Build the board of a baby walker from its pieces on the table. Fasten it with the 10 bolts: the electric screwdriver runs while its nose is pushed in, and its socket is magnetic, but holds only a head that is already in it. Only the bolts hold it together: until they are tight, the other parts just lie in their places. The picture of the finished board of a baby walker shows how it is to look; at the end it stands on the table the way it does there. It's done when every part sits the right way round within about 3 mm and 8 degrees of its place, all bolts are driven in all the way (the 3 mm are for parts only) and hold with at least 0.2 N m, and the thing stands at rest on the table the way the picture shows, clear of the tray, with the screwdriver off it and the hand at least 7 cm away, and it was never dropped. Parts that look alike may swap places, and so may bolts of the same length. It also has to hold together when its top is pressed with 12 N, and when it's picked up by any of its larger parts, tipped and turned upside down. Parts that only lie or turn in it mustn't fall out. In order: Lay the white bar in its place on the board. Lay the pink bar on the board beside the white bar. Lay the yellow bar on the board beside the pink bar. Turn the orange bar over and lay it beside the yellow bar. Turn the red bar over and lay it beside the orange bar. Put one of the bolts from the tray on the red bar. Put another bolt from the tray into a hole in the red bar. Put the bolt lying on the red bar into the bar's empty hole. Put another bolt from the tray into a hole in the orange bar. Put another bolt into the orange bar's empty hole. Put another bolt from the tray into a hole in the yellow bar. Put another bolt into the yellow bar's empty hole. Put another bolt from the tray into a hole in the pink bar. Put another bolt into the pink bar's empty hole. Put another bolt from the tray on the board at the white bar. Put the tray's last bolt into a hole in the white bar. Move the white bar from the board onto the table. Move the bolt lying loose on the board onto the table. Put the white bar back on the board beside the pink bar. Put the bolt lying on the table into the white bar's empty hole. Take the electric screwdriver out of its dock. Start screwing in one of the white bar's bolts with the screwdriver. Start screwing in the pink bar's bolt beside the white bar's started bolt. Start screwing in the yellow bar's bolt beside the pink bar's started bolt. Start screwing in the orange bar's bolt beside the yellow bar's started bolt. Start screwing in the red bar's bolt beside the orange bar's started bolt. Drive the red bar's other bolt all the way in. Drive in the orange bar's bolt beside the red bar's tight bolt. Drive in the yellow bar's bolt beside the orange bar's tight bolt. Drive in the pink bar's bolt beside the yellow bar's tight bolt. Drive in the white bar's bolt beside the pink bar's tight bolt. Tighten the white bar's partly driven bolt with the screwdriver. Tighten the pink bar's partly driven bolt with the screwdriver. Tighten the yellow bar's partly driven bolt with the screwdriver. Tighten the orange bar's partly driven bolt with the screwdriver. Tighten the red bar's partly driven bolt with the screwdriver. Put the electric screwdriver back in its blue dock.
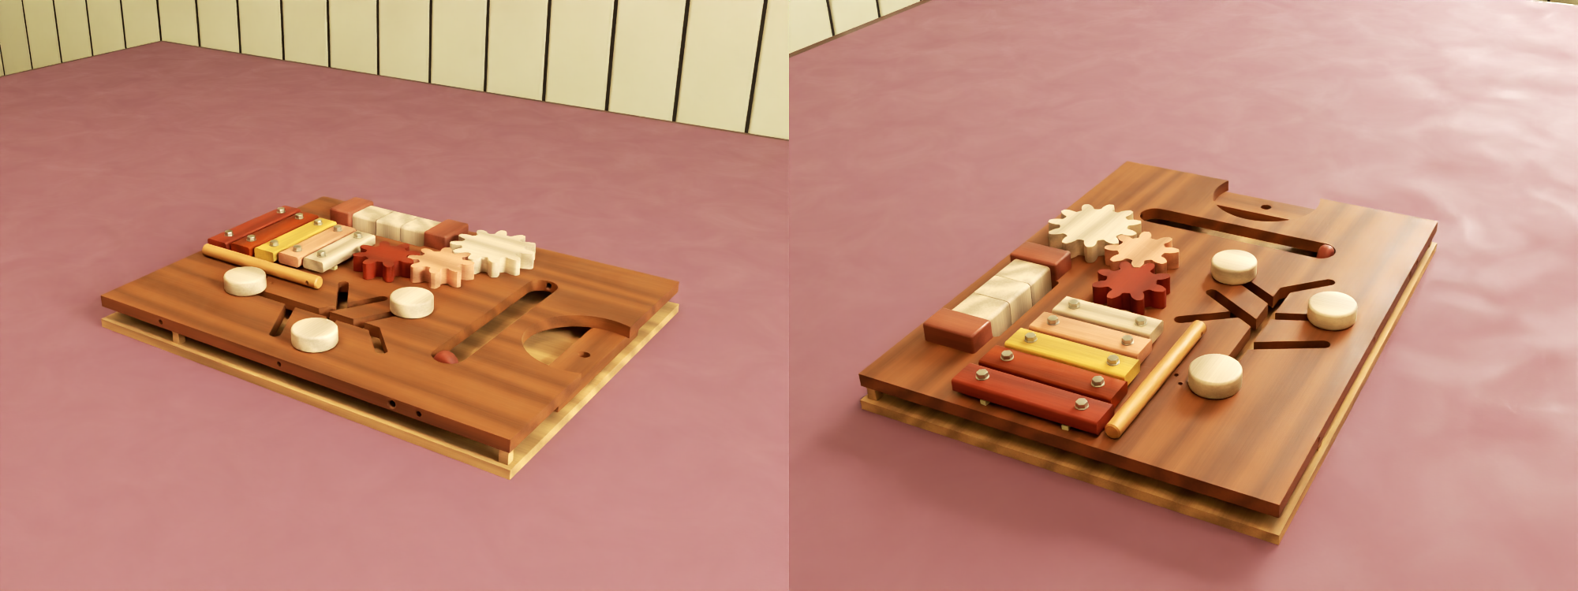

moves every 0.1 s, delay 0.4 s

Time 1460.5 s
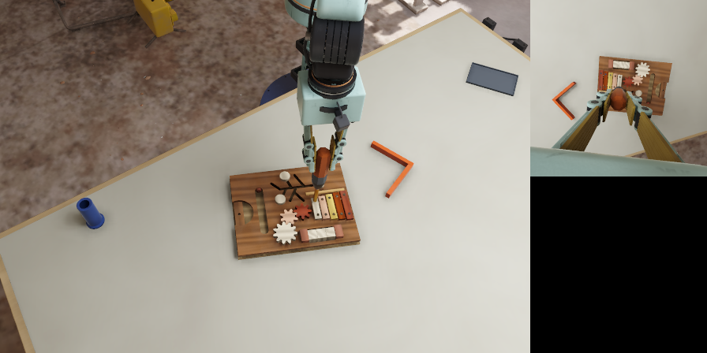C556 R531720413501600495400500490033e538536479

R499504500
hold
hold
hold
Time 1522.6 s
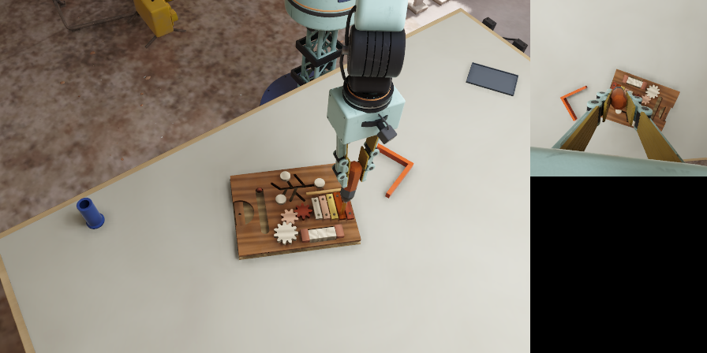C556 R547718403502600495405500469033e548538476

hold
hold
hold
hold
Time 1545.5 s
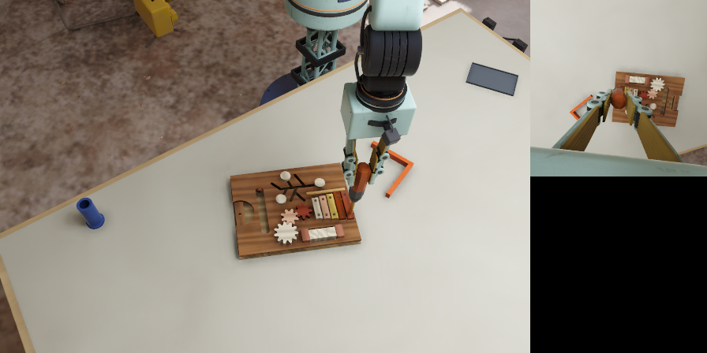C556 R552718402500600494400500490032e552538476

R501502501
hold
hold
hold
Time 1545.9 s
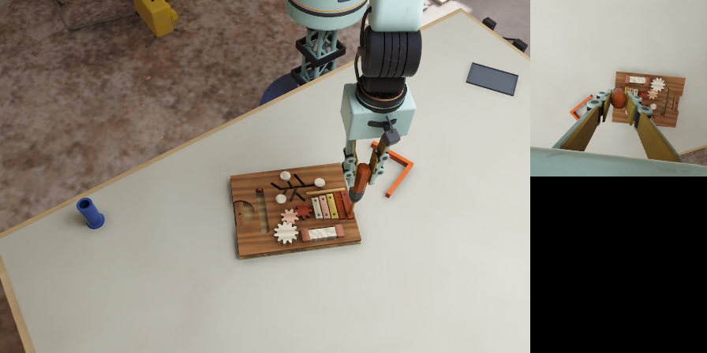C556 R552719402500600494400500490033e552539476

hold
R500503501
R500503501
hold
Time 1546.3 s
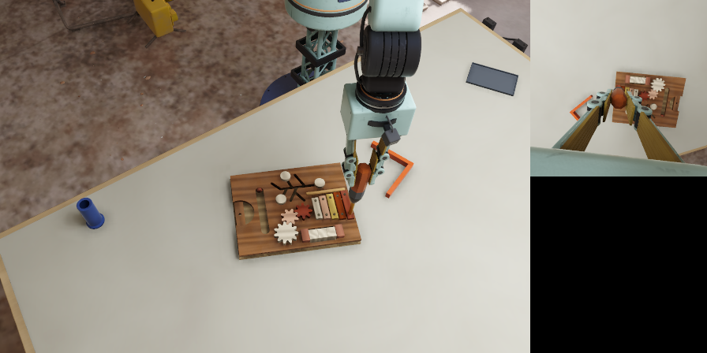C556 R553719403501600494401501490033e552539476

R500503500
hold
hold
hold
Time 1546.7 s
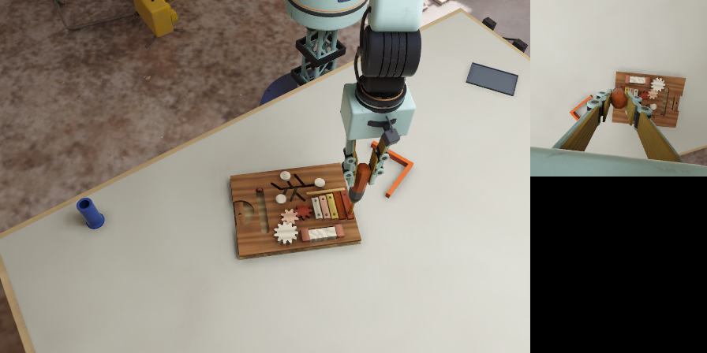C556 R552719403501600494400500490033e552539476

hold
hold
hold
R500503501
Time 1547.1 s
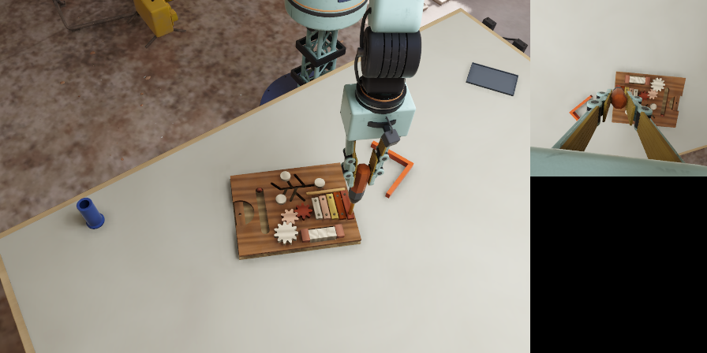C556 R552719402500600494400500490033e552539476

hold
hold
hold
hold
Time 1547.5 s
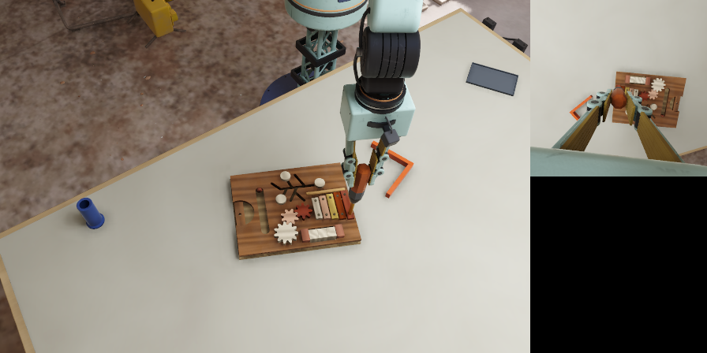C556 R552719402501600494401500490033e552539476

hold
hold
hold
hold
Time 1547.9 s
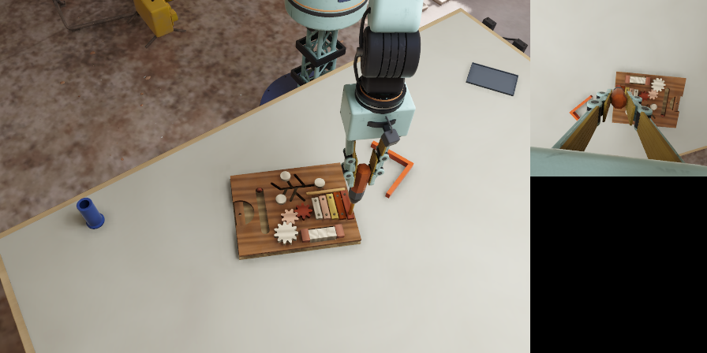C556 R553719403501600494401500490033e552539476

hold
hold
hold
hold
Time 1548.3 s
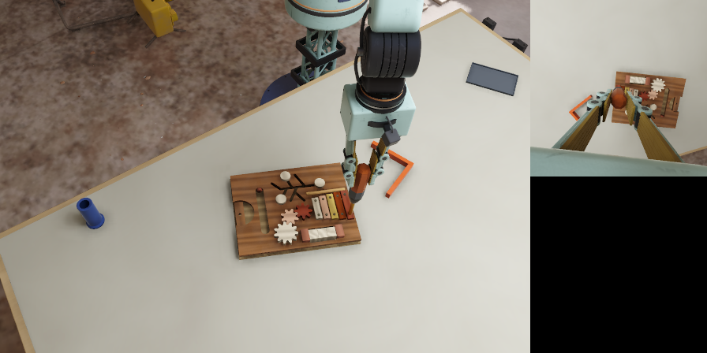C556 R552719403501600494401500490033e552539476

hold
hold
R500503500
hold
hold
R500503500
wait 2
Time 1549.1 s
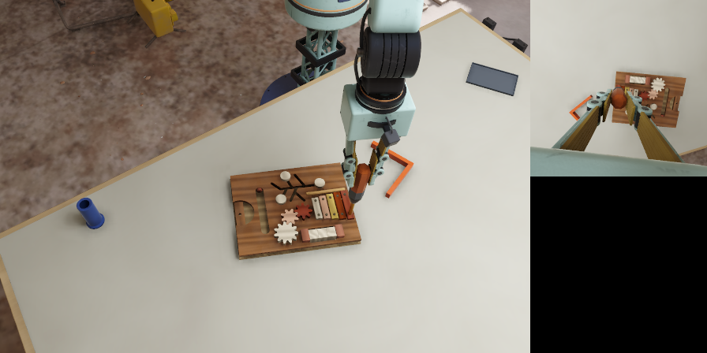C556 R552719403501600494400500490033e552539476

hold
hold
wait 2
R500503500
hold
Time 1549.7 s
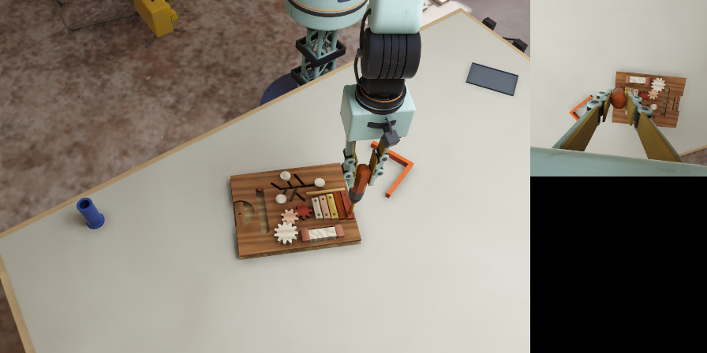C556 R552720402501600494400500490033e552539476

hold
hold
hold
hold
hold
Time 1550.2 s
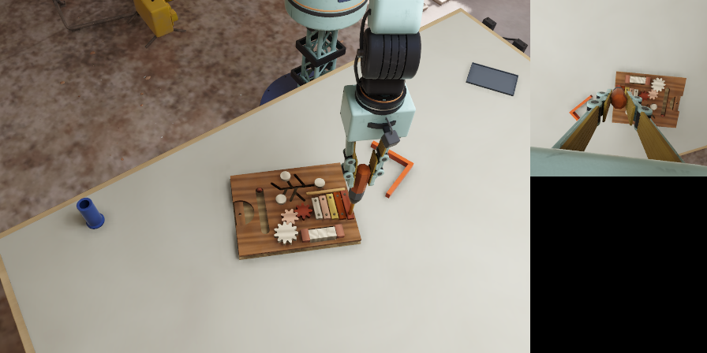C556 R552720402501600494400500490033e552539475

hold
hold
hold
hold
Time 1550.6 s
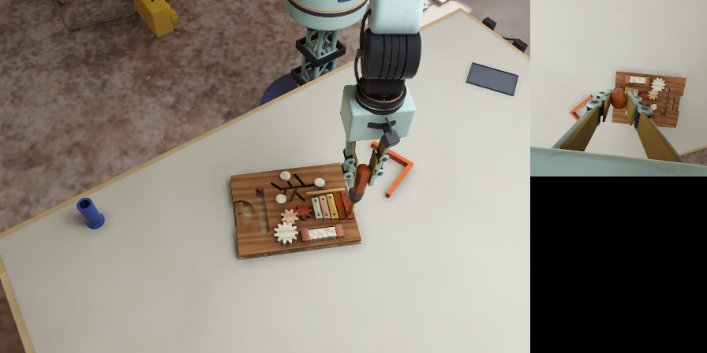C556 R552720402501600494400500490033e552539475

hold
hold
hold
hold
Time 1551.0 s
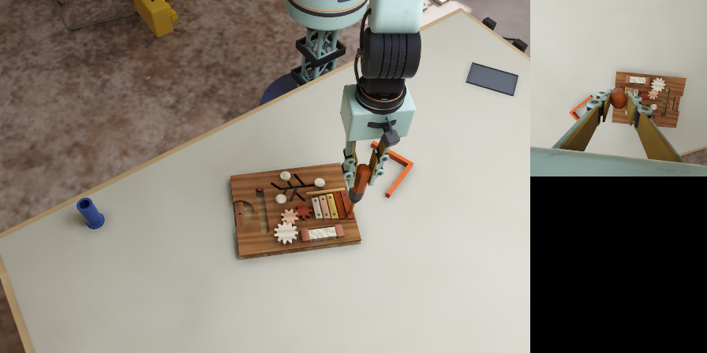C556 R553720402501600494400500490033e552539476

hold
hold
hold
hold
hold
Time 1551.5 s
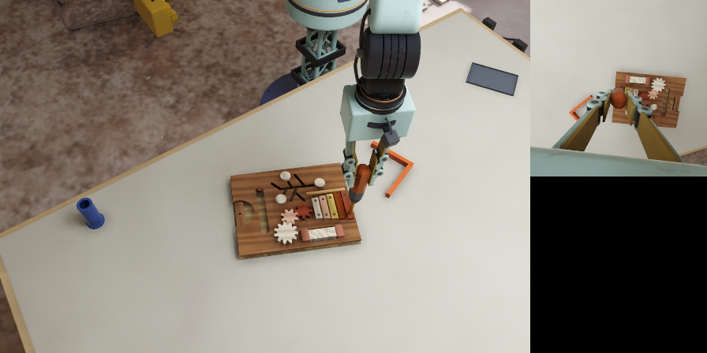C556 R552720402501600494400500490033e552539476

hold
hold
R500502500
R500500500
R501499501
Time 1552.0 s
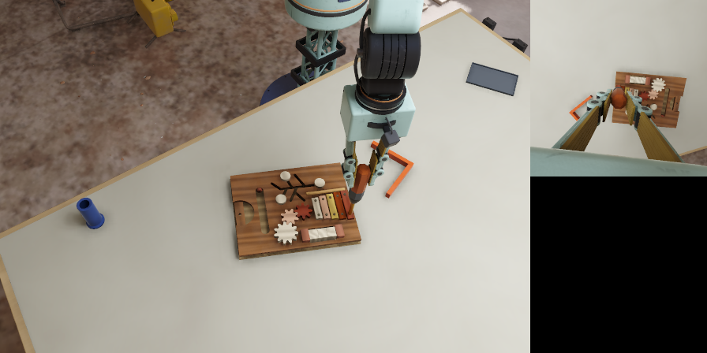C556 R553720402501600494400500490033e552539476

R501499501
R501501501
R500503500
R500505501
R500504501
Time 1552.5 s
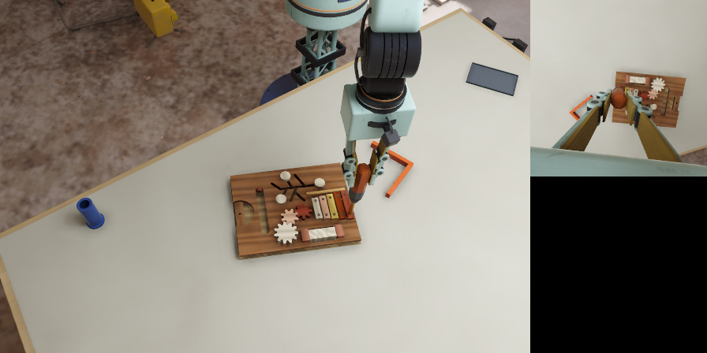C556 R553719402501600494400500490033e552539476

R500504500
hold
hold
hold
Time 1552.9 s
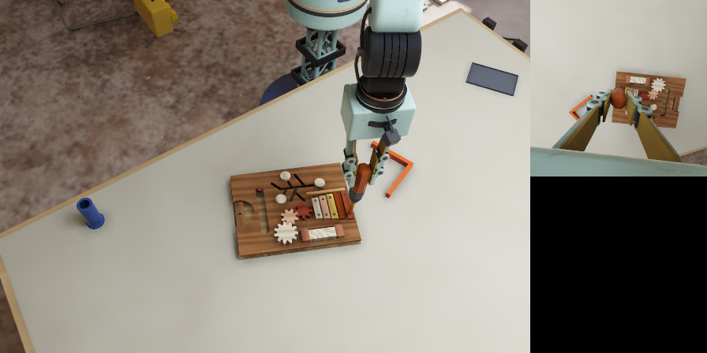C556 R553720403501600493401500489033e552539476

hold
hold
hold
hold
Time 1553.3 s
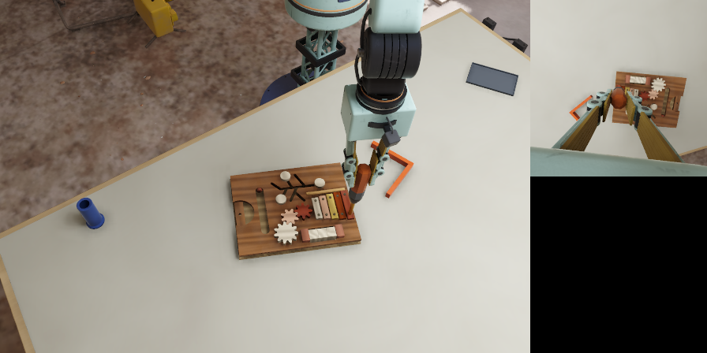C556 R553720403501600494400500490033e552539476

hold
hold
hold
hold
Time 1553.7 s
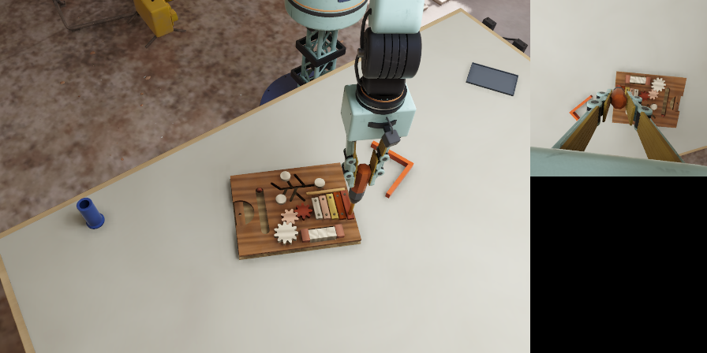C556 R553720403501600494400500490033e552539476

hold
hold
hold
hold
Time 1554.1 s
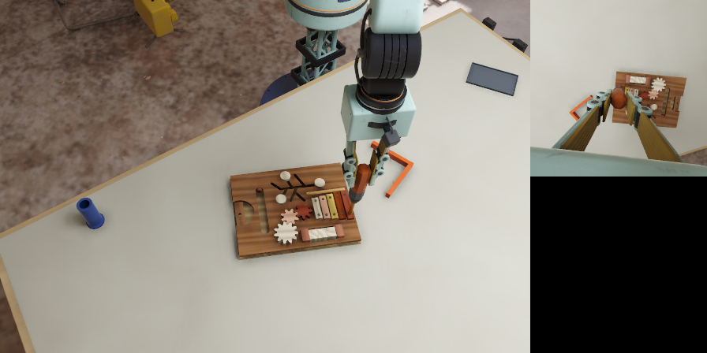C556 R553720403501600494400500490033e552539476

hold
hold
R500498500
R500488500
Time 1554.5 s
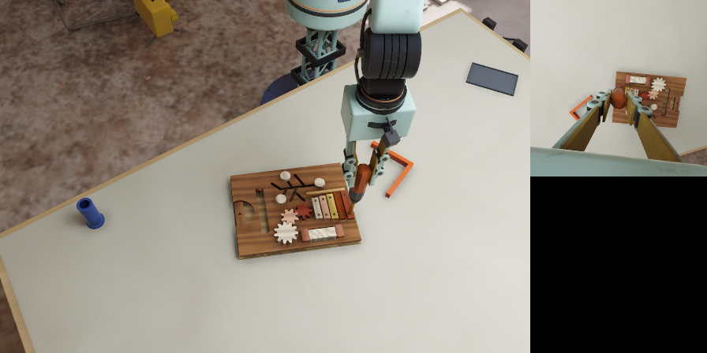C556 R553720403501600494400500490033e552539476

R492478500
R477470500
R462471499
R452479500
R446487501
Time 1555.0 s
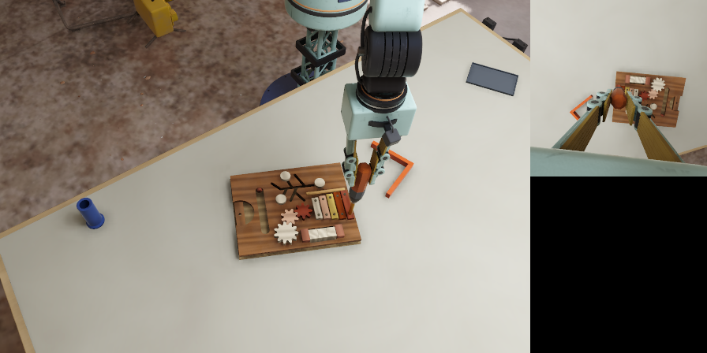C556 R553719403501600494400500490033e552538476

R443490501
R442491500
R442494499
R442496499
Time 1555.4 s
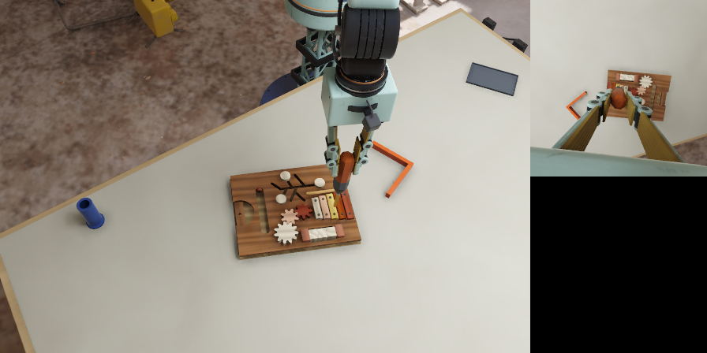C556 R542708403501600494401500490033e544532481

R442496500
R442495500
R442496499
R442496499498500502500
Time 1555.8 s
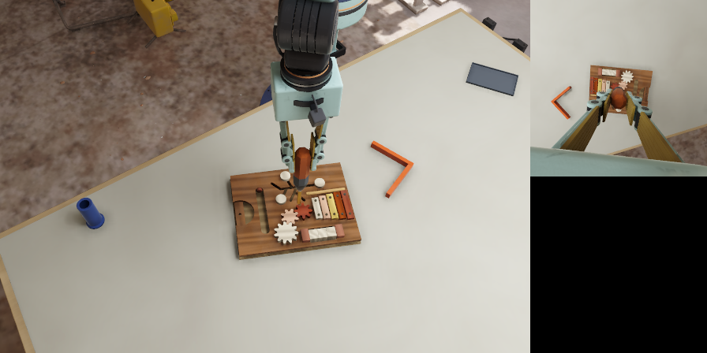C556 R516705403502600494401501490033e529532484

R442497500
R443496500
R445496498
R446497498
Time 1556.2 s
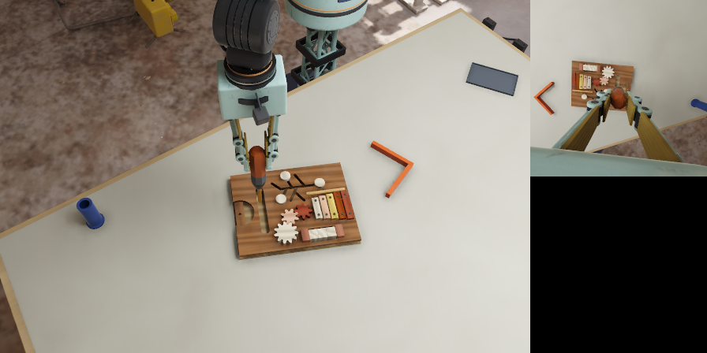C556 R491703403502600494401501490033e515534485

R445497500
R444496501
R443496502498501501500
R443495501
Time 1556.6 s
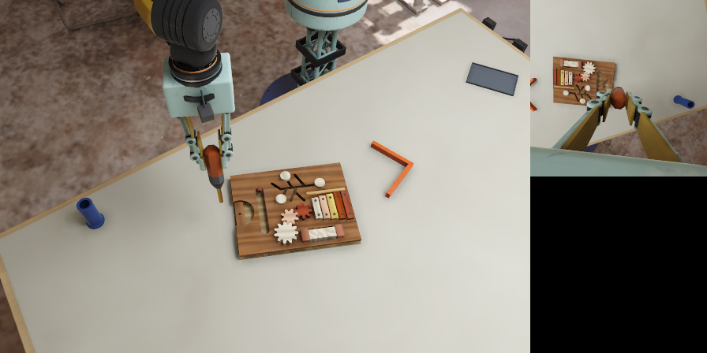C556 R468702402501600493401500490033e501538487

R442494501
R442493501
R442495500
R443495500
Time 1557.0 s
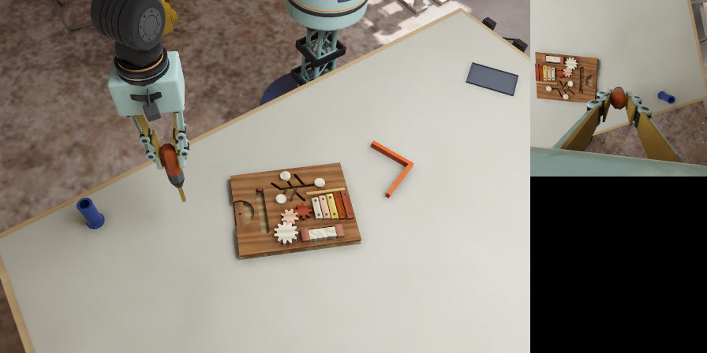C556 R445701403501600493401500490033e488544489

R444496499
R446496500498500502500
R448498499
R454498499
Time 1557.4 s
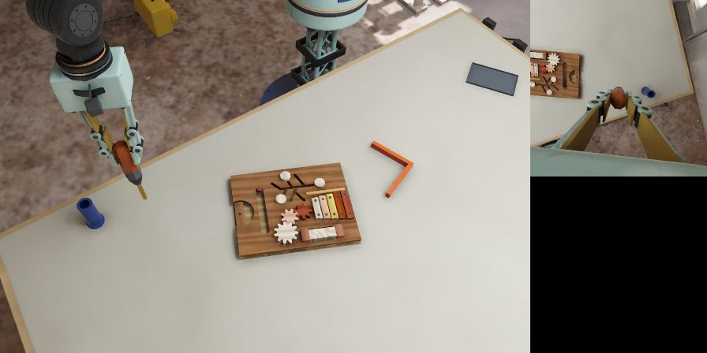C556 R421699403502600493400501490033e475552491

R460498499
R472500499
R484505500
R493506500
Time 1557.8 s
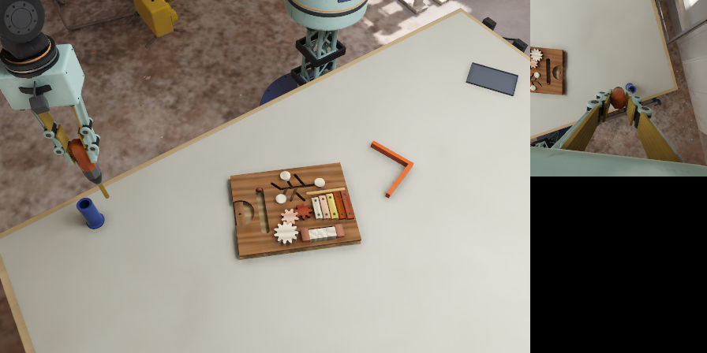C556 R399698403501600492401501490033e463563493

R498503500
hold
hold
hold
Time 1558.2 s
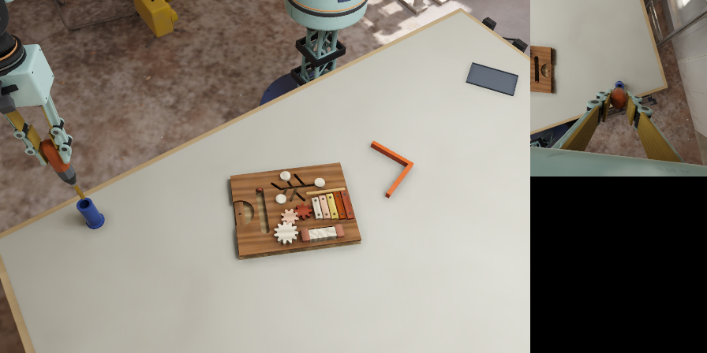C556 R386699403501600492401500490033e456571493

hold
hold
hold
hold
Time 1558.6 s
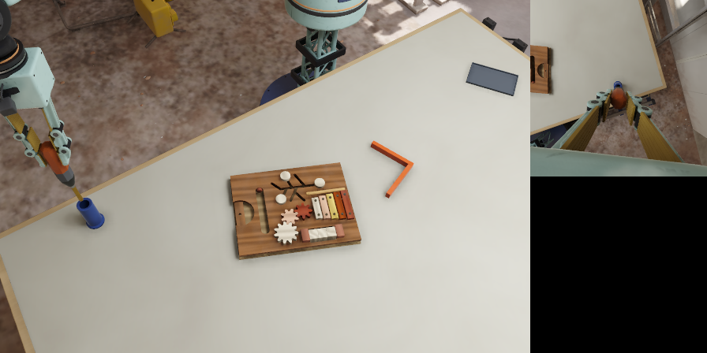C556 R385700403500600491400499490033e456571493

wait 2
R500502500
R500508500
R500516499
R500522499
R500527500
R499529500
R500529500
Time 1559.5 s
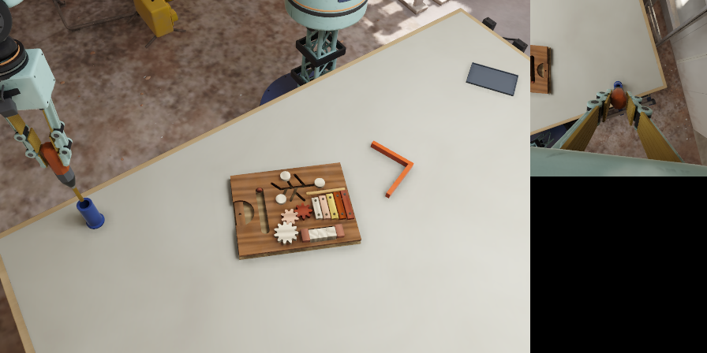C556 R385701403500600491400499490033e456572493

R501527500
R501522500
R501517501
R500514500
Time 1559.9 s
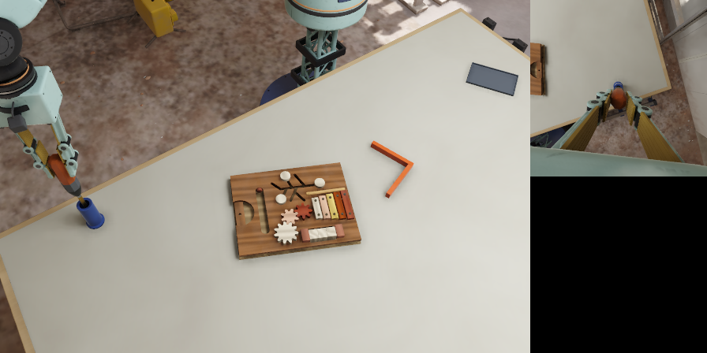C556 R385712403500600492400499490033e455579491

R501509500
R501505500500500500529
R501502501
hold
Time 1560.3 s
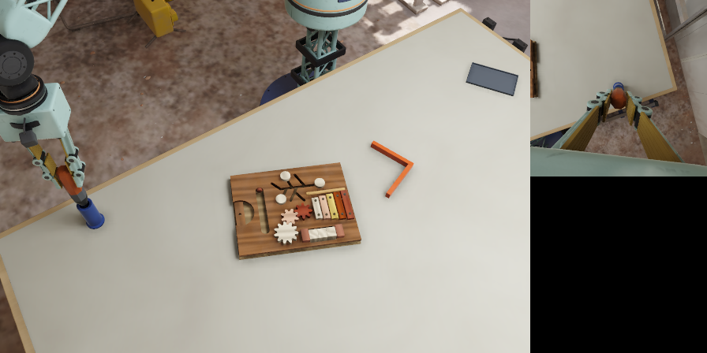C556 R386722403500600492400499490033e453584490

hold
hold
hold
hold
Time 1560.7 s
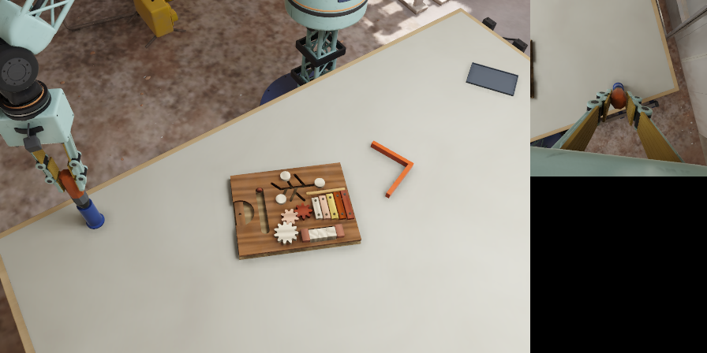C556 R385725403499600491400499490033e453586489

hold
hold
hold
hold
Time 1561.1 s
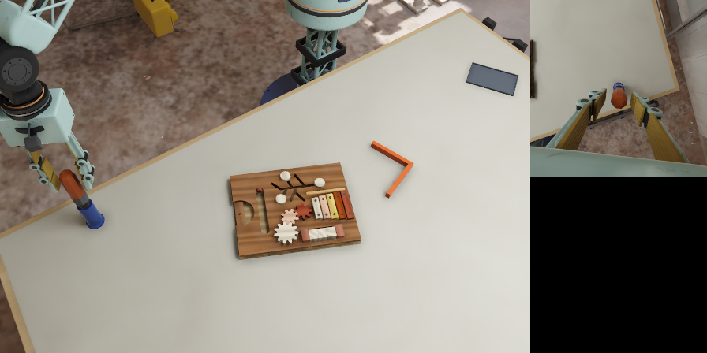C556 R386725403500600491400499490062e453586489

hold
R500497500
R500491499
R500481499
R499469501
R499461502
R498459501
R499462499
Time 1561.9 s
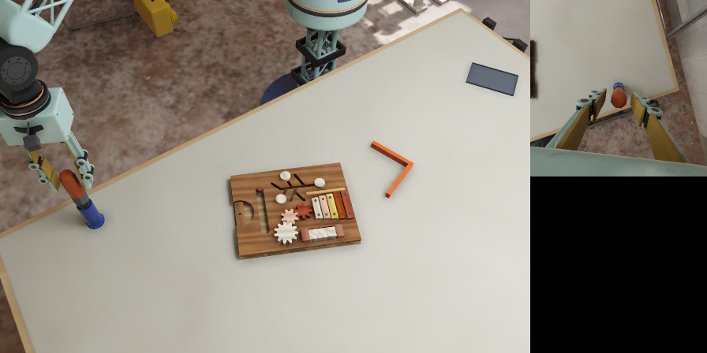C556 R386724403500600491400499490062e453585489

R499467499
R500472499
R500481500
R500489500
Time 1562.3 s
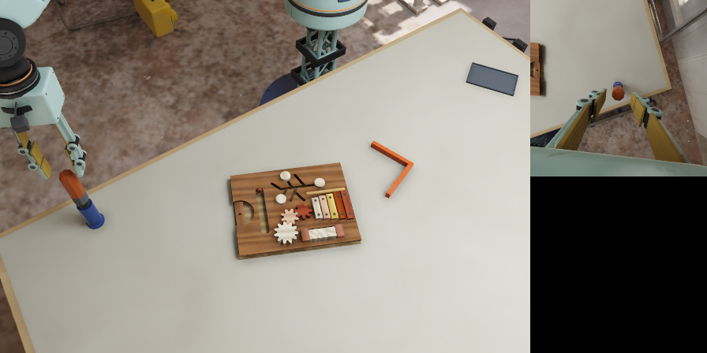C556 R385710403499600491400498490062e455576492

R500495500
hold
hold
hold
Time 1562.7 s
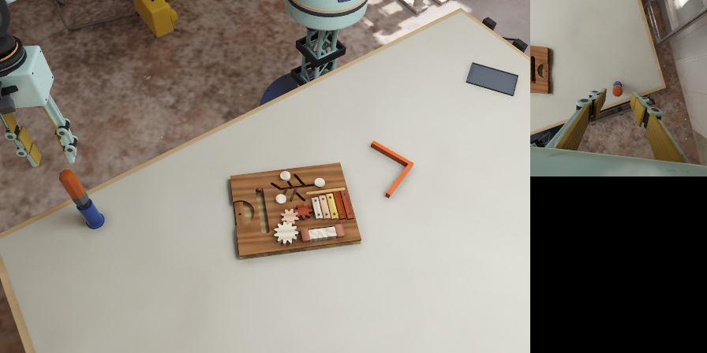C556 R385698403500600491401499490062e457571494

R500499500
hold
hold
hold
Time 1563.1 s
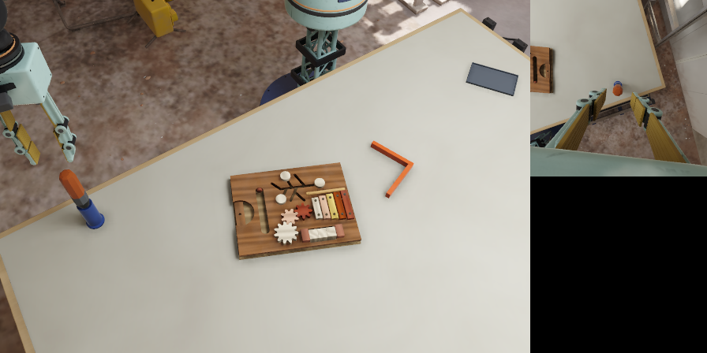C556 R385697403500600491400499490062e457571494

hold
hold
hold
hold
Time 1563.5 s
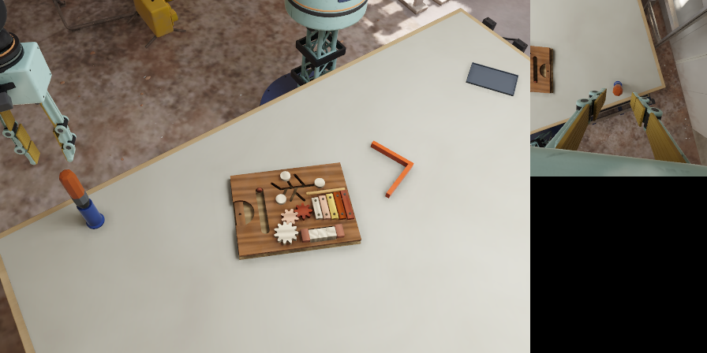C556 R385697403500600491400499490062e457570494

hold
hold
hold
hold
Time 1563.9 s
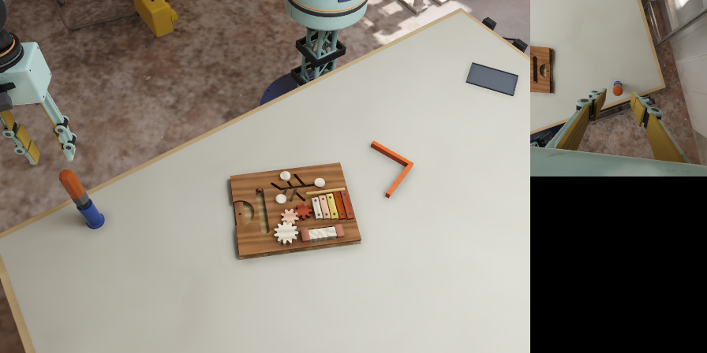C556 R385697403500600491400499490062e457570494

hold
hold
hold
hold
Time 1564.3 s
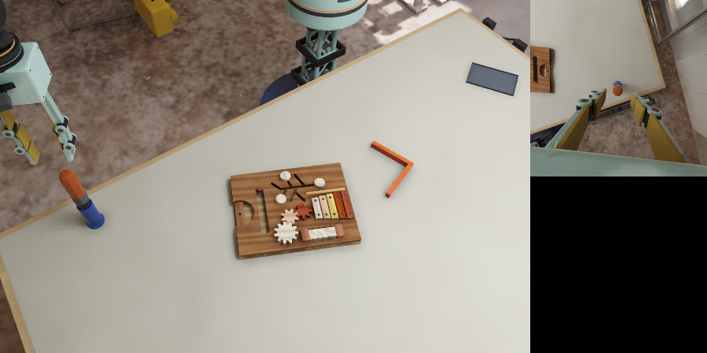C556 R385697403500600491400499490062e457570494

done
